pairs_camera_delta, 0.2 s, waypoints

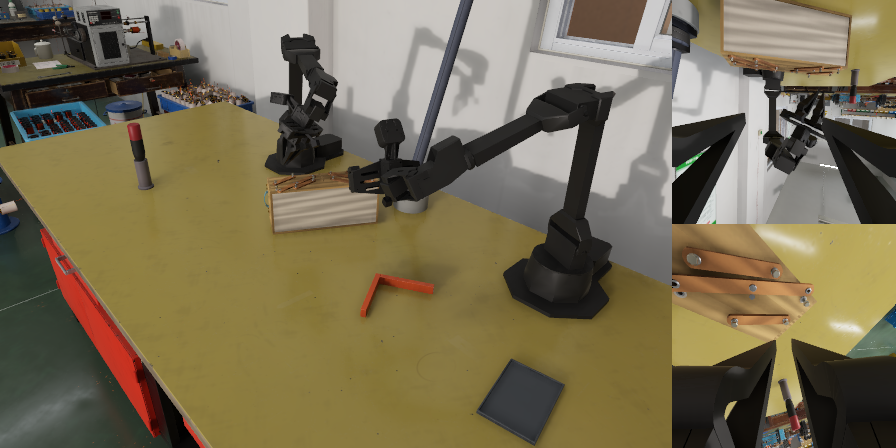R -129 -163 1218, -51 74 44, -46 20 -87, 13. L 62 -111 1041, -39 -20 90, -91 19 -36, 66. Camera 664, 1 -86 -50

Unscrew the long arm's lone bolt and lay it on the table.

R: position x=-13 y=+15 z=-14 rotation rx=-7.1 ry=+28.2 rz=-3.4 grip=+1 | L: position x=+0 y=+0 z=+0 rotation rx=+0.1 ry=+0.5 rz=-0.8
